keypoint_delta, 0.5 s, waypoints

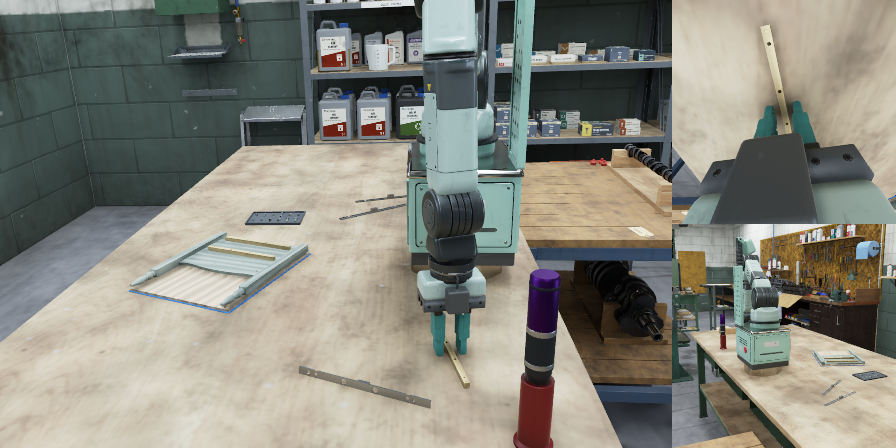R 157 509 847, 0 100 0, -100 0 -9, 26. Camera 1284, -2 33 94, 100 5 0

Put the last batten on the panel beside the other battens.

R500500500483500498517500501
